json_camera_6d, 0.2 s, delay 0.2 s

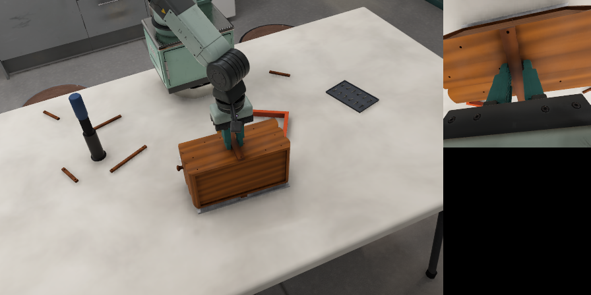R 30 -16 1084, 7 69 72, -95 27 -16, 22. Camera 920, -8 -71 -70
{"arm": {"position": [0.030, -0.016, 1.084], "rotation": [0.304, 0.670, -0.677, -0.950, 0.267, -0.161], "gripper": 0.022}}

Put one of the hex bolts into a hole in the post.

{"arm": {"position": [0.031, -0.026, 1.077], "rotation": [0.300, 0.673, -0.676, -0.951, 0.266, -0.158], "gripper": 0.022}}
